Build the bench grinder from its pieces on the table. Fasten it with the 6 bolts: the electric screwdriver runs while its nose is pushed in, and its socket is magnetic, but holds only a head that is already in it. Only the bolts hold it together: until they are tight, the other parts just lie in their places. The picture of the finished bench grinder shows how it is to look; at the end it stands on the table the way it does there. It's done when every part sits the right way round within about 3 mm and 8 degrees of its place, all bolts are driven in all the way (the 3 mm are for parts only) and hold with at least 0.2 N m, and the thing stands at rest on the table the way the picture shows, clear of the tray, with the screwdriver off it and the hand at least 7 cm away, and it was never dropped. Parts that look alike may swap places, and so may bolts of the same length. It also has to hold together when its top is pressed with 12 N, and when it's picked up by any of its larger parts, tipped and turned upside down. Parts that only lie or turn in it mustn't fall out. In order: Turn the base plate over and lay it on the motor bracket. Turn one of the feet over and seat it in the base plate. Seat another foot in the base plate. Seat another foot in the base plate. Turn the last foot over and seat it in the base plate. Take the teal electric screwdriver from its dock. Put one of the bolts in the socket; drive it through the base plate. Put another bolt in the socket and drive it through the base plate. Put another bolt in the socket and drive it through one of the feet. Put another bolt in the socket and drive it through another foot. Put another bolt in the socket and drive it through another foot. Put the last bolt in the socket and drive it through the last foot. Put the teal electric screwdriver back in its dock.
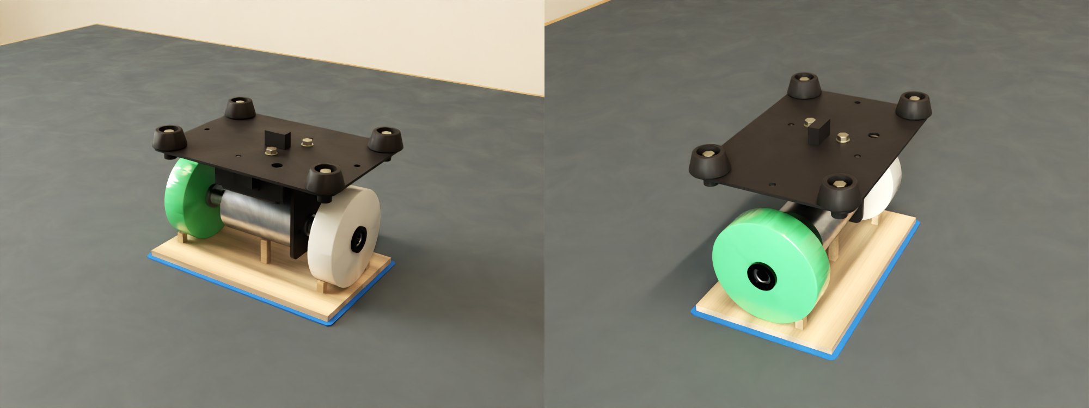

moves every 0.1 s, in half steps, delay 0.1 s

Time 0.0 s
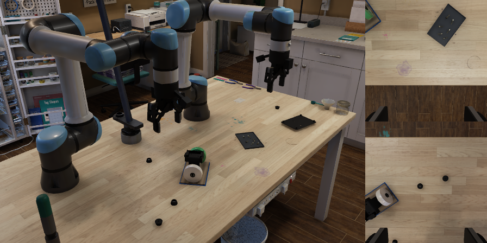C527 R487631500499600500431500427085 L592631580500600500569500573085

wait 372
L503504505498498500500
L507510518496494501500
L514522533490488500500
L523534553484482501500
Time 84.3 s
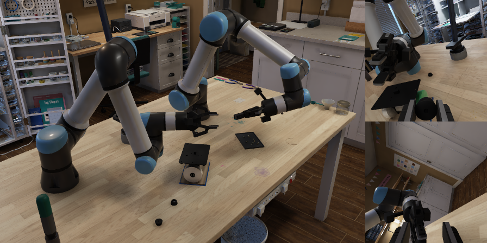C527 R532658566600500502501591458041 L555665587403523493502536593024

R500500500 L452480418493506527500
L462482430494504523500
L472488450495502517500
L485494471498500512500
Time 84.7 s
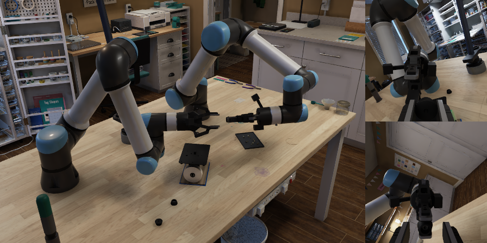C527 R532658566600500503501591458041 L545660570400505497499541591024

hold
R502500500
L500500500
hold
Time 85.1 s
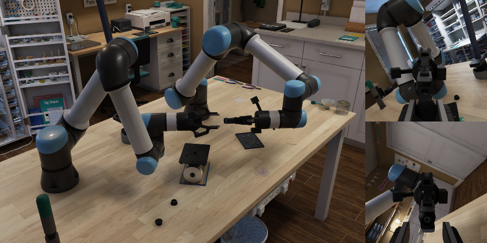C527 R532658566600500503501591458041 L543659566400500497497542591024

hold
L500500498
hold
L500500500
hold
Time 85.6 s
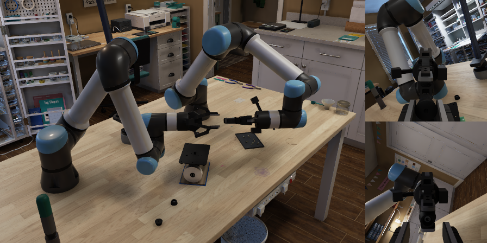C527 R532658566600500503501591458041 L543659566400500497497542591024

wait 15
R506500499
R514502500
R522502502
R524502500
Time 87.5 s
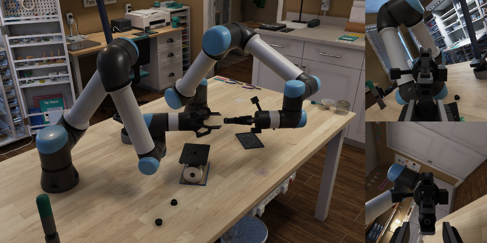C527 R534658566600500503501591458041 L543659566400500497497542591024

R520502500
R516502501
hold
hold
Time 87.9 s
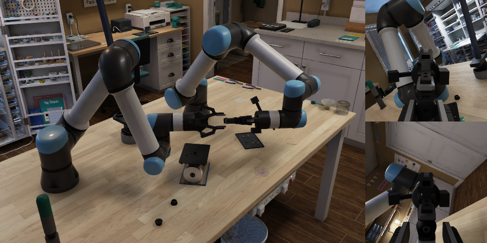C527 R538659566600500503501591458041 L543659566400500497497542591024

R500500500500500500460
hold
hold
hold
